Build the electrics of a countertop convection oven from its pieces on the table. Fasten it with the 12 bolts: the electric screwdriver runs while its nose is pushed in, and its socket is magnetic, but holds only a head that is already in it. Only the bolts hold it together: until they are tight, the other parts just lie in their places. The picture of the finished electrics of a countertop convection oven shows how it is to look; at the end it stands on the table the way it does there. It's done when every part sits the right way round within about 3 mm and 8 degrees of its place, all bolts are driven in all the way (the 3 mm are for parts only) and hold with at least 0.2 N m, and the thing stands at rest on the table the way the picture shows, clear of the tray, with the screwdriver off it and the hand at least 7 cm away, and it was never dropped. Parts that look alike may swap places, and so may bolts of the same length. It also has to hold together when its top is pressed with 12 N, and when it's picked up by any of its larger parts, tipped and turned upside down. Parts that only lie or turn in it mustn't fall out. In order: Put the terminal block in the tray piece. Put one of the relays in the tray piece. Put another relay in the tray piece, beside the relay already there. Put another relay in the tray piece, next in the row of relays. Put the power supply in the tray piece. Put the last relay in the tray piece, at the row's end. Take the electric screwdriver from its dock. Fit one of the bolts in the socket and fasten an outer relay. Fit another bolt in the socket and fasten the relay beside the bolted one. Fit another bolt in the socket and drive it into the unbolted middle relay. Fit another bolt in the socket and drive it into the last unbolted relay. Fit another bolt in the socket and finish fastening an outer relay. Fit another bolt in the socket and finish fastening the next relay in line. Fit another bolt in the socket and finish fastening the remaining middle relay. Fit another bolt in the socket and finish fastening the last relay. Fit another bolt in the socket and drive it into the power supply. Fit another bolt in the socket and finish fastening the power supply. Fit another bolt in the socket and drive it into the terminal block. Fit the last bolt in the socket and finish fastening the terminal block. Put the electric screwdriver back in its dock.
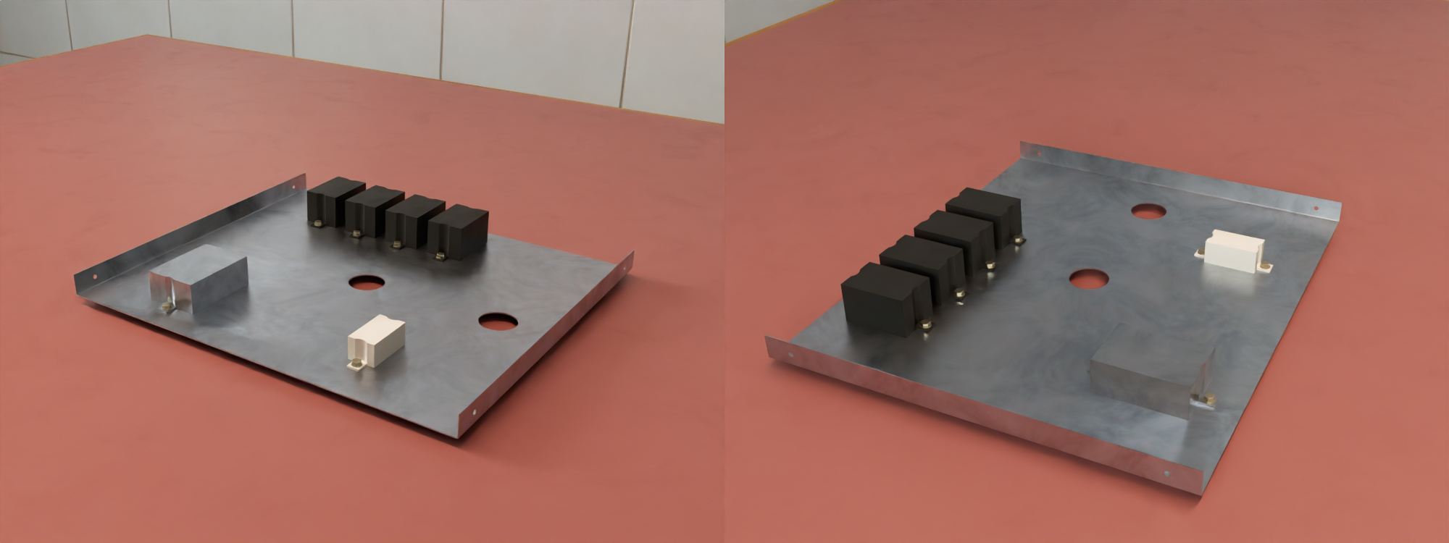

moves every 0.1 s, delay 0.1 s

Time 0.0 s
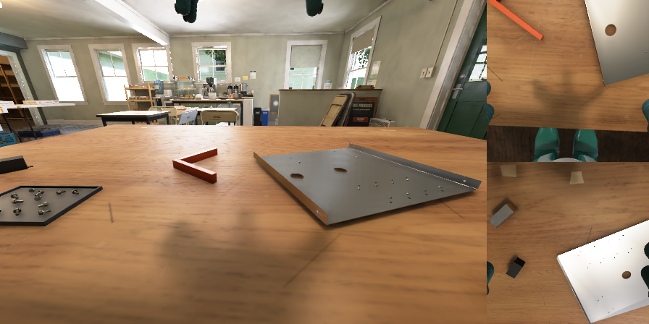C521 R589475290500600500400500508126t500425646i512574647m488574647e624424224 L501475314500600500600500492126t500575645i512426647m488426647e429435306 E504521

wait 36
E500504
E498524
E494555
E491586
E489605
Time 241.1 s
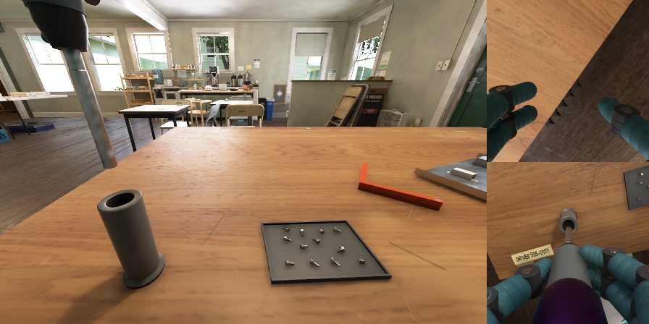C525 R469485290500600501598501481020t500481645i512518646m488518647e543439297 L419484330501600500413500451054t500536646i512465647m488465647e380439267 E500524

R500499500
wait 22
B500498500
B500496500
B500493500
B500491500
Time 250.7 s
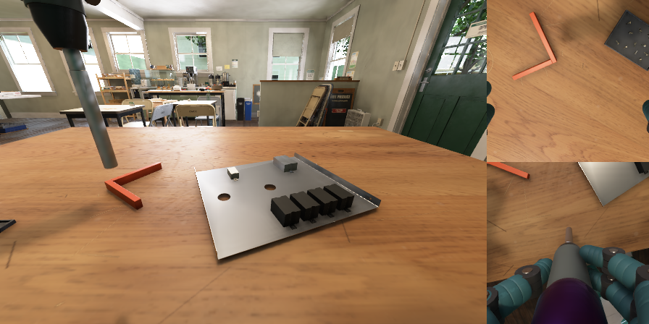C524 R469482286500600501599500483020t500480645i512518646m488518647e542437294 L419482325501600500414500449126t500576645i512426647m488426647e380437262 E500524

L493509490500503500500
L486516485500506500500
L480523479500508500500
L476529474500509500500
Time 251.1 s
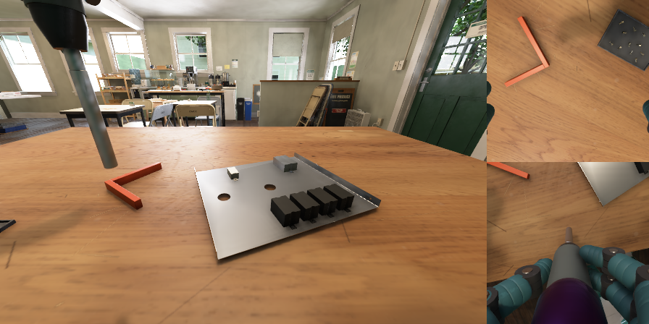C524 R469482286500600501599501483020t500480645i512518646m488518647e542437294 L414487319500600500411500455126t500576645i512426646m488426647e377438257 E500524

L475531471500510500500
L475531470500510500500
L476529469500510500500
L476527469499510500500
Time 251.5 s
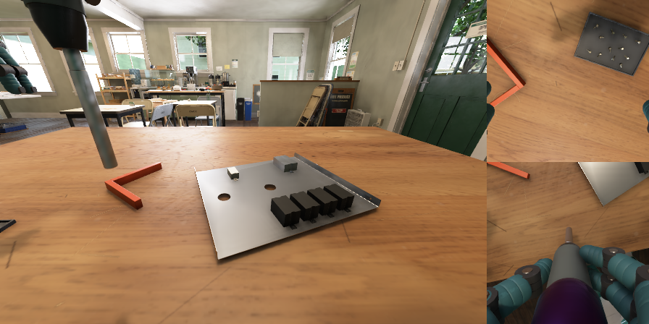C524 R469482286500600501599501483020t500480645i512518646m488518647e542437294 L404501307500600500405500469126t500576645i512426646m488426647e369441242 E500524

L475527469499510500500
L474527470500510500500
L475527471500510500500
L477525474500509500500
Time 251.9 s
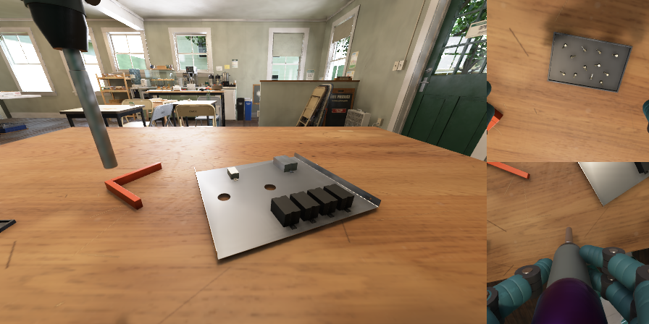C524 R469482286500600501599501483020t500480645i512518646m488518647e542437294 L393513293500600500401500484126t500576645i512426646m488426647e366442226 E500524

L481520479500507500500
L487513487500504500500
L492507493500502500500
hold
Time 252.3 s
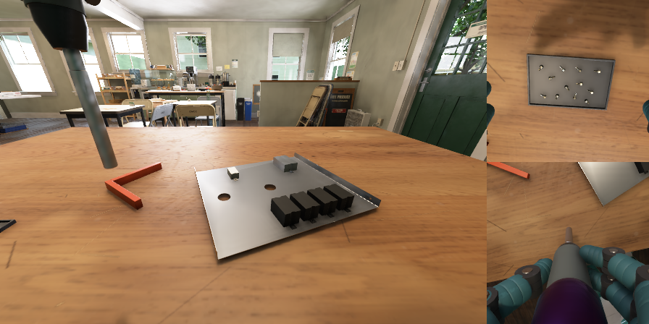C524 R469482286500600501599501483020t500480645i512518646m488518647e542437294 L386520286501600500400501493126t500576645i512426646m488426647e366441217 E500524

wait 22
Ri500476489
hold
hold
hold
hold
hold
hold
hold
hold
hold
hold
hold
hold
hold
hold
hold
hold
hold
hold
hold
hold
hold
L500501500500502500500t500494500i500505500m500505500
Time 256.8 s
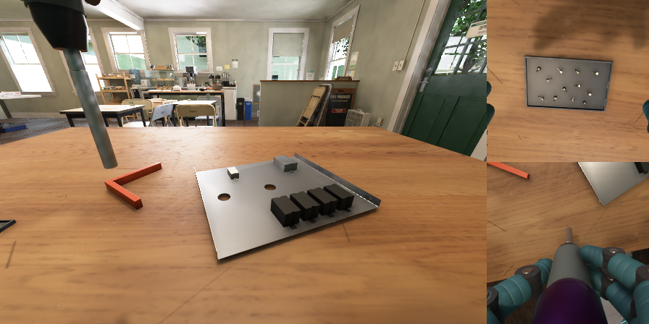C524 R469482286500600501599500483020t500480645i512518646m488518647e542437294 L385520285501600500400501493126t500576645i512426646m488426647e366441216 E500524

L501502501500505500500
L503504503500512500500t500488500i500512500m500511500
L505507505500520500500t500489500i500512500m500511500
L506510507500527500500t500491500i500511500m500511500
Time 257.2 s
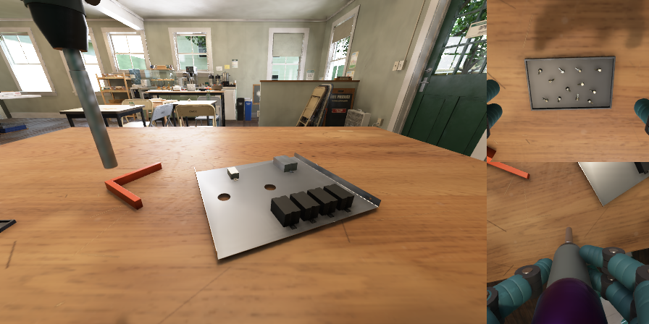C524 R469482286500600501599500483020t500480645i512518646m488518647e542437294 L386522286501600500400501506113t500566646i512436647m488436647e366441217 E500524

L508513508500533500500t500494500i500511500m500511500
L508514508500537500500t500495500i500511500m500511500
L509513508500538500500t500494500i500511500m500511500
L509512509501538500500t500493499i500511495m500511496
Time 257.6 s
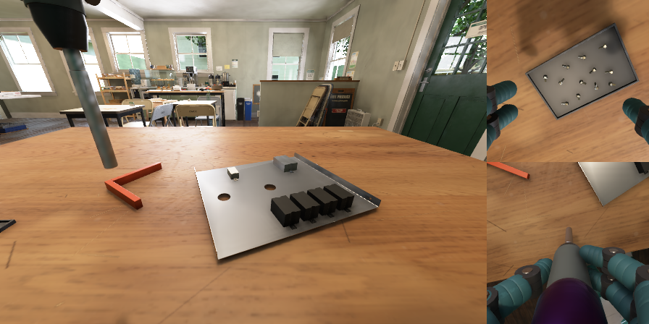C524 R469482286500600501599500483020t500480645i512518646m488518647e542437294 L389527289501600499416501554090t500557646i512450647m488449647e365442223 E500524

L509512509501538500500t500492500i500512491m500511492
L509512509500538500500t500492500i500513485m500513486
Rt500531485 L509513509500539500500t500491496i500511488m500512487
L509514509500539500500t500491493i500510493m500510492
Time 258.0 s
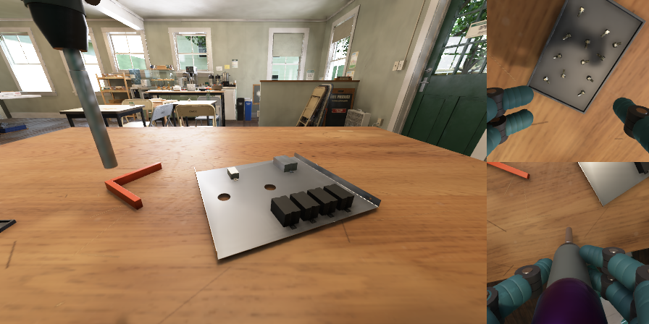C524 R469482286500600501599500483020t500480645i512518646m488518647e542437294 L393533293501600499459501591064t500547646i512467635m488466636e365444230 E500524

L509513509501538500500t500491490i500510498m500510497
L508512508501535500500t500488487i500513499m500511499e503502515
L506511507500531500500t500490490i500512499m500513499
L505508506500524500500t500492495i500505500m500511500
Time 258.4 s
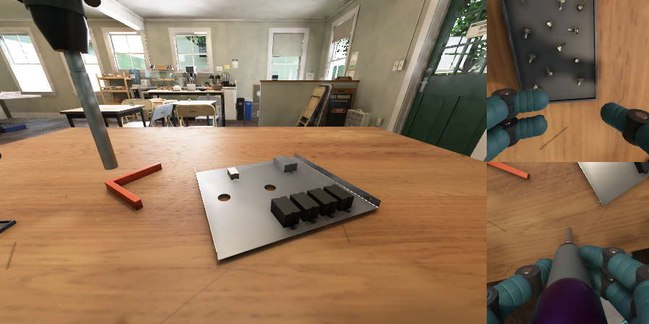C524 R469483286500600501599500483020t500480645i512518646m488518647e542437294 L397539297500600500513500599037t500533633i512480631m488478631e366447237 E500524

L503507501500516500500t500494499i500505500m500505500
L501502501501509500500t500495500i500504500m500503500
Lt500493500
Lt500493500
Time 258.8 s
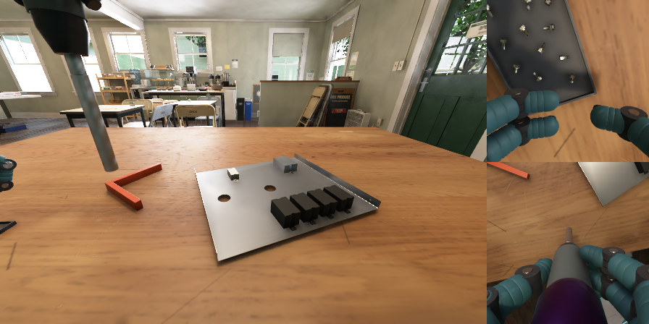C524 R468485287500600501598500482020t500480645i512518646m488518647e542440294 L397543300500600500535500594023t500525630i512486630m488486631e365451242 E500524

Lt500493500
Lt500494500
Lt500495499
Lt500498499i500501500m500502500
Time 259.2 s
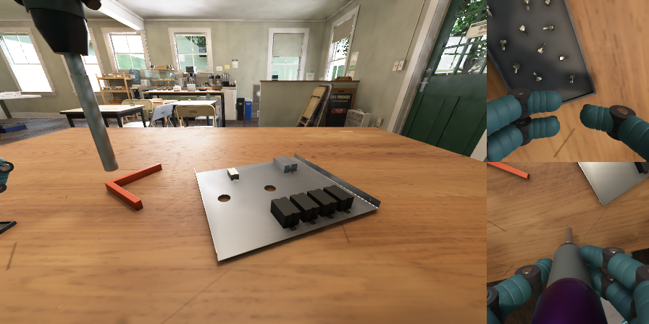C524 R468485287500600501598500482020t500480645i512518646m488518647e542440294 L397543300500600500535500594013t500517630i512487630m488487631e365451242 E500524

Lt500496497i500504498m500504498
Lt500494496i500506497m500506497
Lt500499501i500499501m500499500
hold
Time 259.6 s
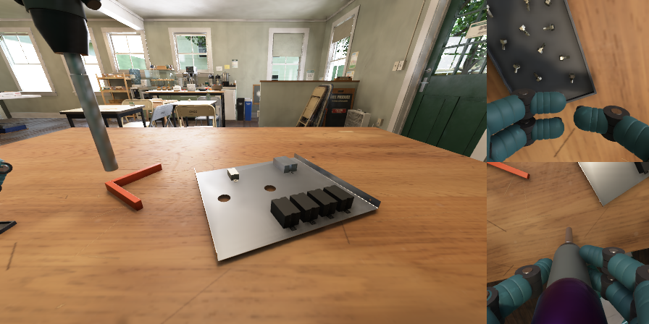C524 R468485287500600501598500482020t500480645i512518646m488518647e542440294 L397543300500600500535500594004t500512627i512491628m488491629e365451242 E500524

Li500496502
Lm500498501
hold
Rm500472486
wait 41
L500502500
L500504500
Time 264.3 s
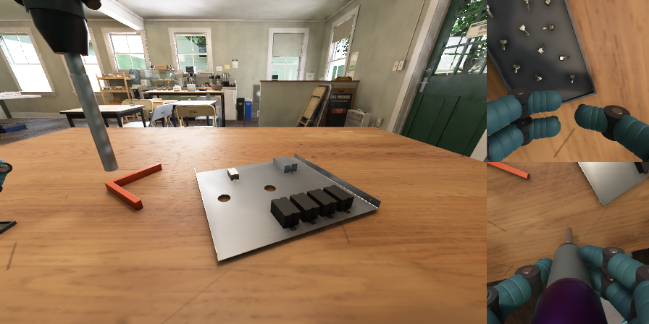C524 R468485287500600501598500482020t500480645i512518646m488517647e542440294 L397543300500600500535500594010t500514629i512487631m488487630e365451242 E500524

L499508500500501500500
L498513501
L498516501500502500500t500499500i500501500m500501500
L498517501
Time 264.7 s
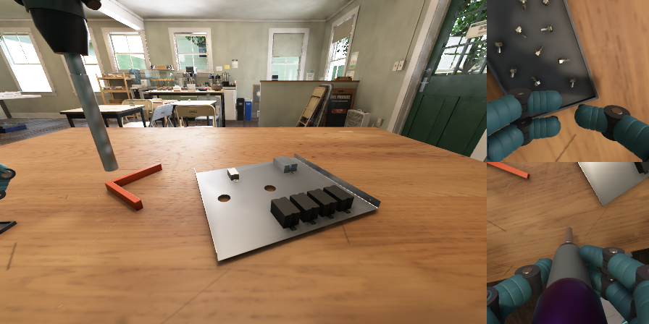C524 R468485287500600501598500482020t500480645i512518646m488517647e542440294 L397547301500600500536500593010t500514629i512487631m488487630e365452243 E500524

L499516501500501500500
L499513501500501500500
L500508501
L500505501
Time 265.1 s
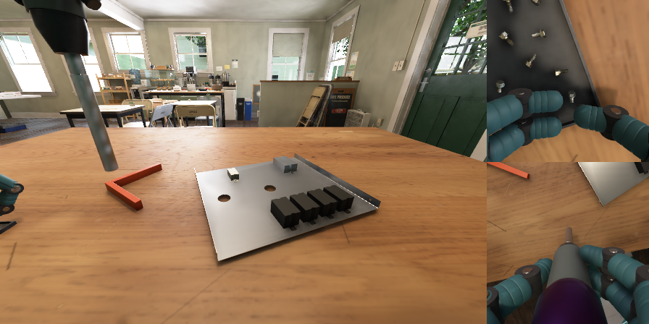C524 R468485287500600501598500482020t500480645i512518646m488517647e542440294 L396554301501600500538500593008t500513629i512488631m488488630e366454246 E500524

L500503500
hold
hold
hold
hold
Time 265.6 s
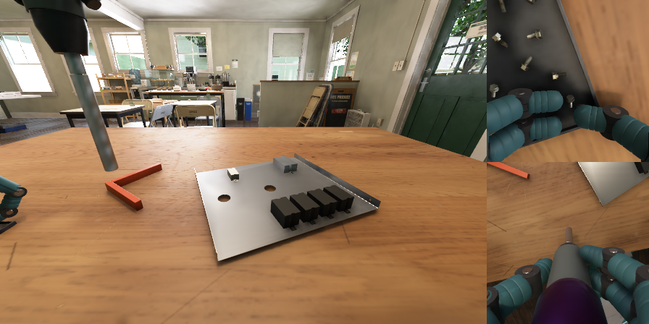C524 R468485287500600501598500482020t500480645i512518646m488517647e542440294 L396555301501600500538500593008t500513629i512488631m488488630e366455247 E500524

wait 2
L500501500
L500502500
L500503500
hold
L500502500
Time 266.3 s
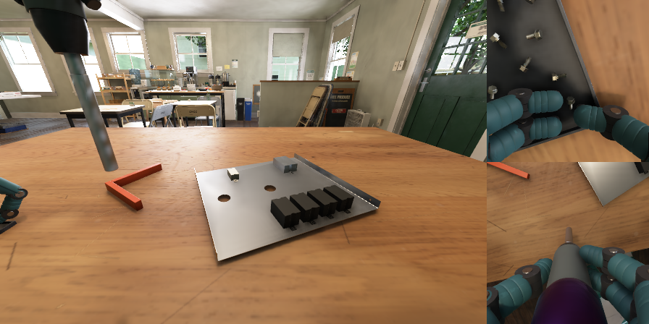C524 R468485287500600501598500482020t500480645i512518646m488517647e542440294 L396556301501600500538500593008t500513629i512488631m488488630e366455247 E500524

L500502500
L500503500
L500500500
hold
hold
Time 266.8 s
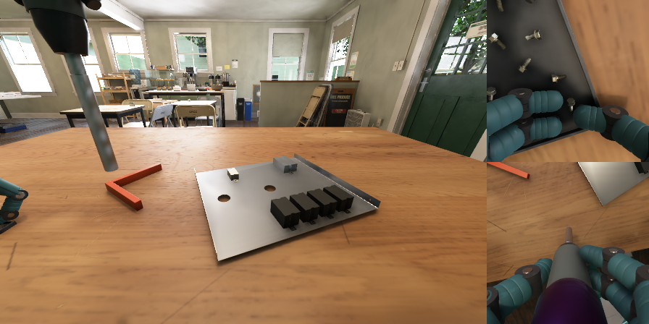C524 R469483286500600501599500483020t500480645i512518646m488517647e542438294 L397554299501600500536500593008t500513629i512488631m488488630e367453245 E500524

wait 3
Lt500501501
Lt500496500i500505500m500505500
L501500500
Lt500495500i500505500m500505500
Lt500496500i500505500m500505500
Lt500496500
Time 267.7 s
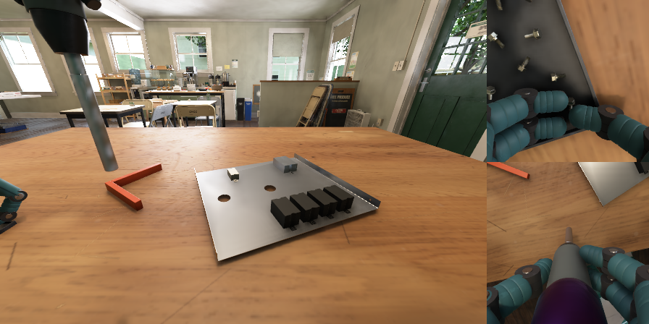C524 R468485287500600501598500482020t500480645i512518646m488517647e542440294 L396557301501600500538500593000t500509629i512492631m488492630e366456248 E500524

Lt500501500i500500499m500499500
hold
Lm500498500
Lt500499500i500501500m500501500
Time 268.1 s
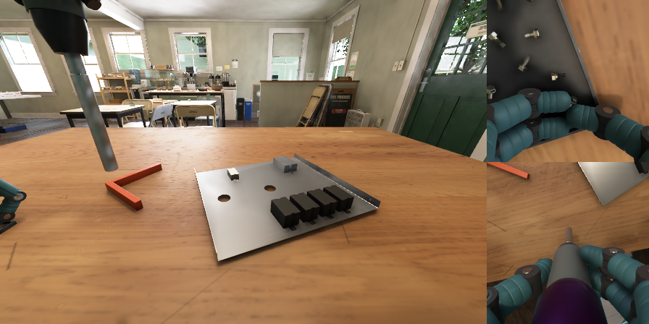C524 R469483286500600501599500483020t500480645i512518646m488517647e542438294 L397554299501600500536500593000t500508630i512494630m488494630e367453245 E500524

hold
hold
hold
hold
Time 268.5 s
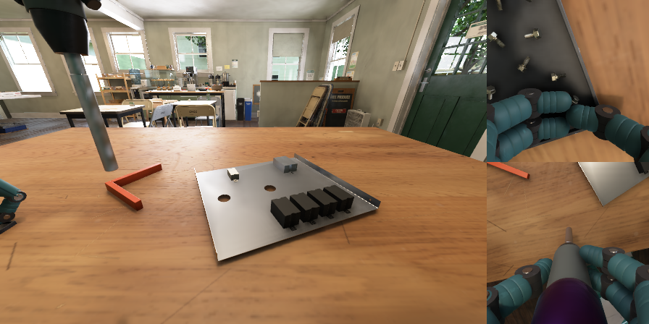C524 R468485287500600501598500482020t500480645i512518646m488517647e542440294 L396556301501600500538500593000t500507630i512495630m488494630e366456248 E500524

hold
hold
hold
hold
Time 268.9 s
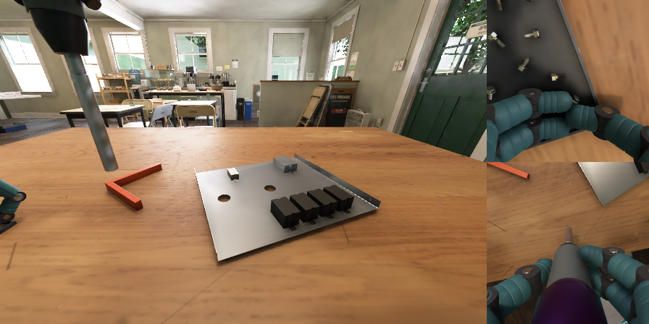C524 R468485287500600501598500482020t500480645i512518646m488517647e542440294 L396557301501600500538500593000t500507630i512495630m488495630e366456248 E500524

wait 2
Lt500500499i500501500
Lt500498498i500502499m500502499
Lt500496497i500504498m500504498
L500499500
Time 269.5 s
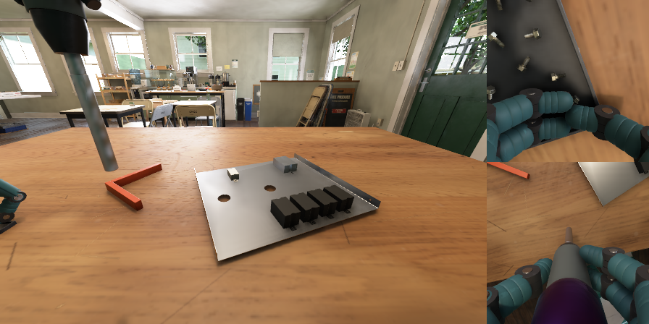C524 R468485287500600501598500482020t500480645i512518646m488517647e542440294 L396557301501600500538500593000t500507628i512496630m488495630e366456248 E500524

L500498499t500498499i500502499m500502499
L500495499
L500493499
L500491500
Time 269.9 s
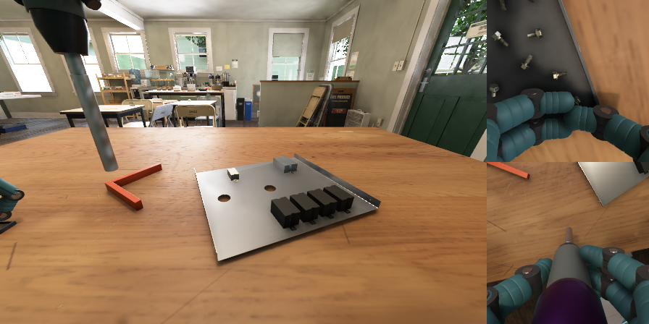C524 R468485287500600501598500482020t500480645i512518646m488517647e542440294 L396555301501600500538500593000t500506628i512496630m488497630e366455247 E500524

L499490500
L499492500
hold
hold
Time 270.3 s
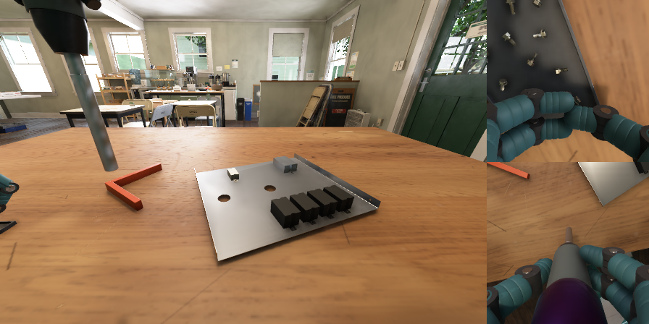C524 R468485287500600501598500482020t500480645i512518646m488517647e542440294 L396552301501600500538500593000t500506628i512496630m488497630e365454245 E500524

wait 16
L501500500500502501500
L502499500501505501500
L505498501503511500500
L509497502504520500500i500501500
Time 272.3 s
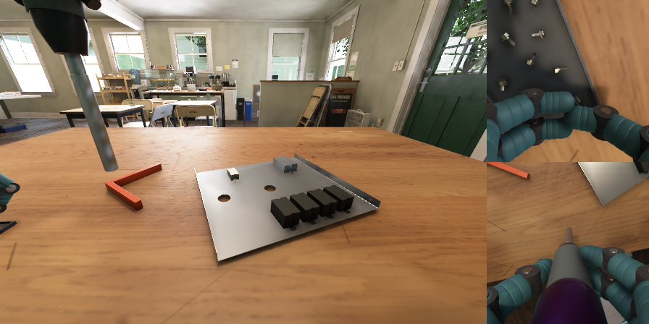C524 R468485287500600501598500482020t500480645i512518646m488517647e542440294 L397552301500600500541500591000t500506628i512496630m488497630e365454245 E500524

L513496503506528500500
L515495504507533499500
L517495503508536498500
L518496502508538497500
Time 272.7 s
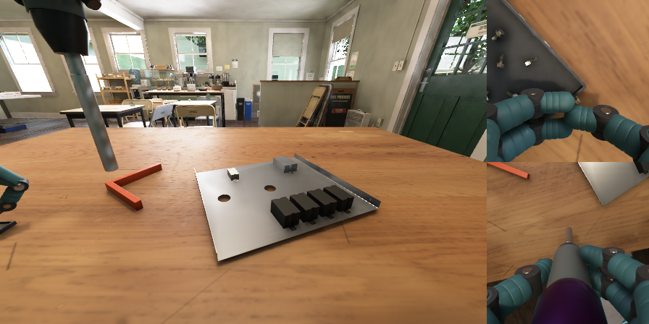C524 R468485287500600501598500482020t500480645i512518646m488517647e542440294 L402550302502600508573493568000t500506628i512496630m488497630e365453244 E500524

L518495503508539496500
L517493505508538495500
L515493505507537494500
L514495505505537493500
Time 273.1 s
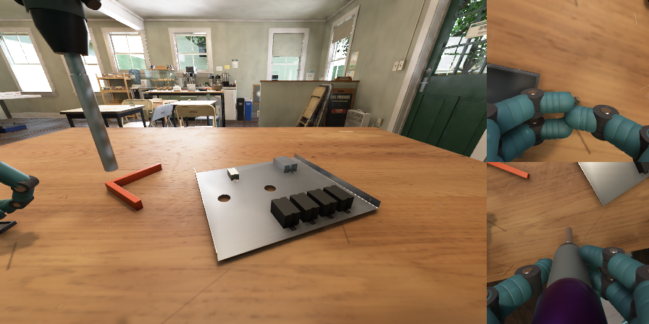C524 R468485287500600501598500482020t500480645i512518646m488517647e542440294 L410547304515598516597482517000t500506628i512496630m488497630e365452242 E500524

L514496505505535492500
L516497505505532492500e503501509
L517497505504526492500
L518495506503519491500
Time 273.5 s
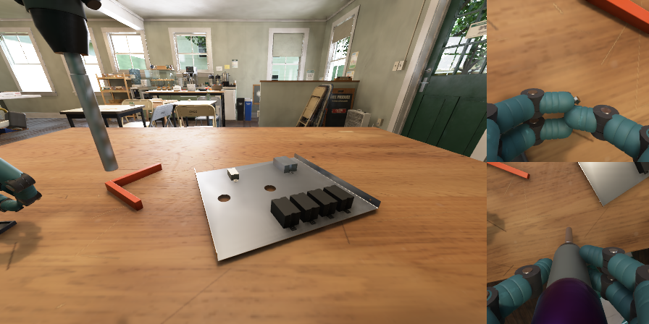C524 R468485287500600501598500482020t500480645i512518646m488517647e542440294 L416546306533594511590472466000t500506628i512496630m488497630e365453244 E500524

L517496505502513491500
L518498504502509491500
L519498503501505491500
L518498504501502491500
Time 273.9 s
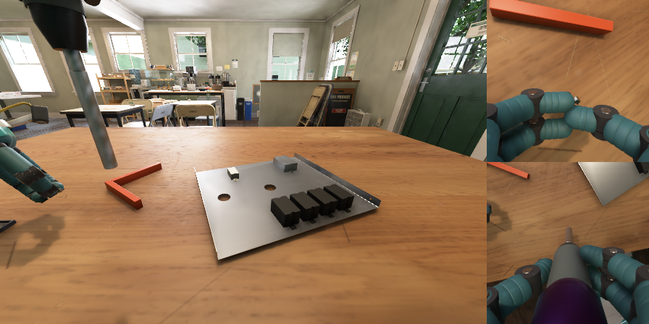C524 R469483286500600501599501483020t500480645i512518646m488517647e542437294 L425541307547588506576463447000t500506628i512496630m488497630e367453245 E500524

L517498504501501491500
L516498503501500491500
L516498502501500491500
L517498503501500491500
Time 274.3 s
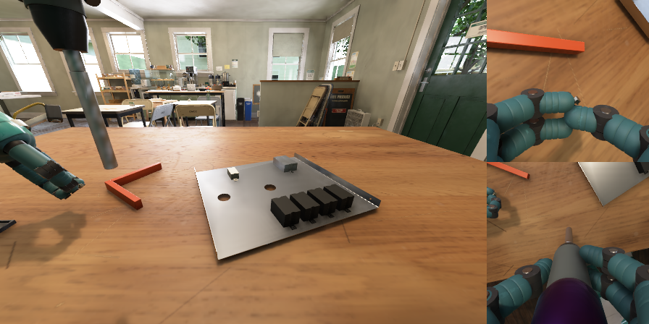C524 R469483286500600501599500483020t500480645i512518646m488517647e542437294 L433540308559581506569454445000t500506628i512496630m488497630e368455248 E500524

L517498504501500491500
L517498505501500491500
L517500505501500491500
L517500505501500490500
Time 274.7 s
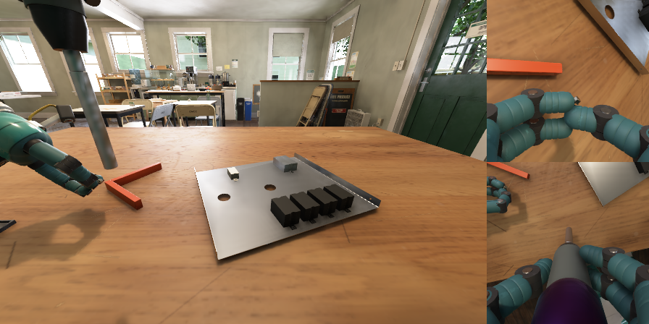C524 R469483286500600501599500483020t500480645i512518646m488517647e542437294 L441539310569572507563446444000t500506628i512496630m488497630e368459250 E500524

R501499502500499501500 L518500505501500490500
R503500506500498502500 L518499504501499491500
R508502513500496504500 L518499504501500491500
R514504524501492508500 L517499504501500491500
